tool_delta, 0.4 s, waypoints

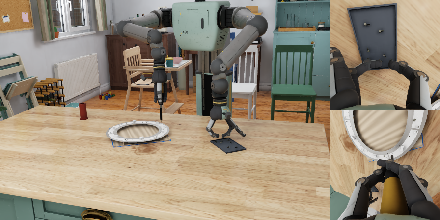R -40 468 1751, 0 95 -31, 8 30 95, 21, tips 0 -3 143, 23 -8 141, 0 36 147, -23 -8 140. L 226 592 1539, 0 99 -10, -98 -2 -19, 13, tips 0 16 129, 23 -100 131, 0 -14 131, -23 -103 129. Base. Camera 622, -1 28 96, 100 4 0

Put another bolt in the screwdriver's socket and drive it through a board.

R500499499500500499485t500518489i500500500m500472492r500500500 L500499502500500499499t500500500i500497498m500499500r500500499 B500500500
